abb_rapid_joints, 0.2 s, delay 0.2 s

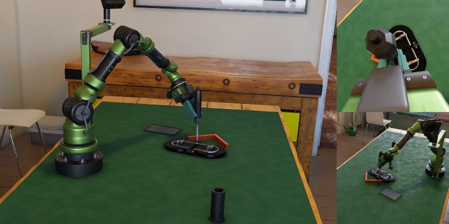R joints -41 35 18 91 -78 77 97, 394 312 895, 55 -31 -78, -53 -84 -5, 28. Camera 495 -1532 1449, -11 95 -29, 99 12 3
MoveAbsJ [-41.5,35.0,17.8,90.8,-77.8,77.1,96.9], vmax, fine, tool0;
g_MoveTo 27.7;

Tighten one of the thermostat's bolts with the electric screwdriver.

MoveAbsJ [-37.2,28.3,19.5,100.5,-76.6,65.8,108.3], vmax, fine, tool0;
g_MoveTo 0.0;
